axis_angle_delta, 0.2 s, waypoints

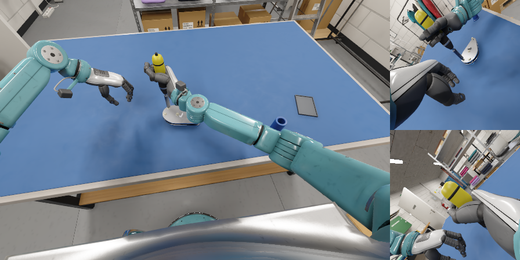R 606 102 960, 25 96 9, 97 -25 0, 0, tips 36 65 102, 20 36 70, 5 36 69. L 592 201 862, 0 -1 -100, -35 94 -1, 30, tips 15 -25 125, 21 -69 125, 4 -70 125. Base. Head -8 58. Camera 158 -10 1295, 52 -7 -85, -14 -99 0

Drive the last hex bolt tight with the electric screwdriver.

right position: -1.4 -1.8 2.2; rotation: 0.82 -0.51 0.27 0.5; thumb: -0.2 0.6 -0.4; index: 0.2 1.0 -1.6; middle: 0.1 1.0 -1.2
left position: -0.1 0.0 0.1; rotation: 0.10 -0.99 -0.11 0.1; gripper: 3.0; thumb: 0.0 0.0 0.0
base: 0.0 0.0 0.0
